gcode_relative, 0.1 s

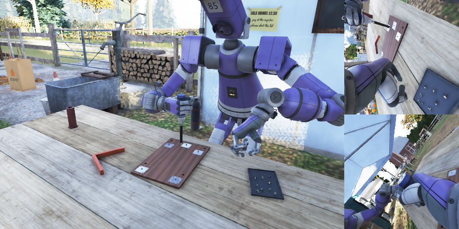R 378 -17 206, -59 81 4, 81 59 3, 0, tips 35 65 102, 20 38 67, 5 37 67, -10 34 61. L 467 233 81, 55 39 -74, -23 92 31, 4, tips 17 -33 106, 18 -61 108, 6 -43 74, -10 -40 66. Base. Camera 1186 430 498, -77 -54 -35, -58 82 0

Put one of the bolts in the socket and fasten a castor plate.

T1 G91 G1 X0.1 Y-0.4 Z-0.2
T2 G91 G1 X-0.2 Y5.2 Z-0.7 A-0.4 B2.6 C6.8 S4.4
